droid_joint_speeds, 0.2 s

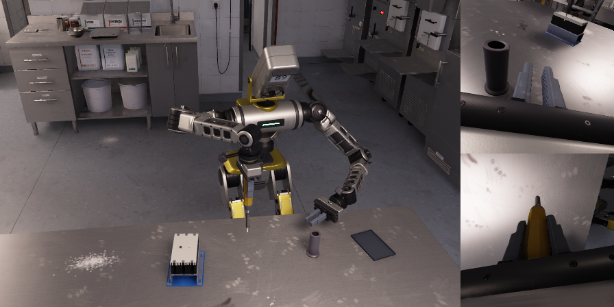R joints 123 38 -110 85 -65 94 130, 483 -213 1046, 0 -1 -100, -100 -4 0, 28. L joints 25 43 -47 102 -59 28 -76, 458 45 848, 36 -92 -15, -93 -36 0, 15. Torso joints 345. Base. Camera 1625 -582 1864, -84 23 -49, 26 97 0

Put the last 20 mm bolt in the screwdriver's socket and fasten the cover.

[0.02, 0.41, -0.05, -0.13, -0.17, 0.17, -0.50, 1.00, 0.00, 0.00, 0.00, 0.00, 0.00, 0.00, 0.00, 0.86, 0.000, 0.000, 0.000, 0.00]
